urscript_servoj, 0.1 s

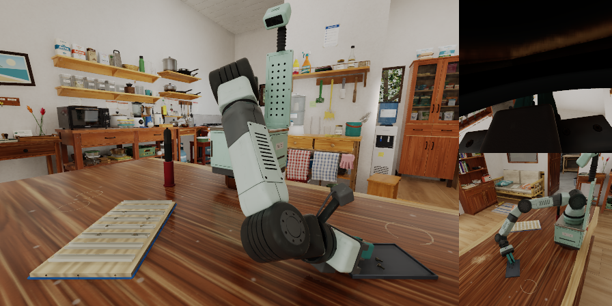R joints -25 90 20 57 38 78 39, 299 411 30, -80 48 -36, -51 -86 0, 11. Camera 739 405 270, -82 -55 -16, -56 83 1
servoj([-0.4422, 1.5704, 0.3492, 0.9862, 0.6674, 1.3553, 0.6850])
rq_move(225)

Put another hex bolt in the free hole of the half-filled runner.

servoj([-0.4663, 1.6031, 0.3408, 0.9037, 0.6389, 1.4214, 0.6998])
